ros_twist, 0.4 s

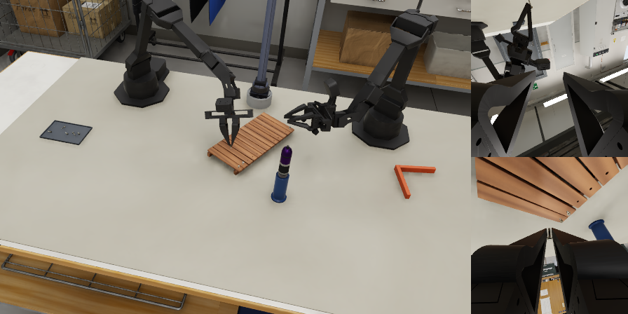R 363 -37 84, 55 19 -82, -12 98 15, 6. L 333 134 196, 34 -94 1, 91 33 26, 36. Camera 1261 138 887, -72 -12 -69, -21 98 4

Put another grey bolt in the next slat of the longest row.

right_twist: {linear: {x: 0.000, y: 0.092, z: -0.015}, angular: {x: -0.22, y: -0.13, z: 0.62}}
right_gripper: {position: 0.002}
left_twist: {linear: {x: 0.000, y: 0.000, z: 0.000}, angular: {x: 0.00, y: 0.00, z: 0.00}}
left_gripper: {position: 0.036}
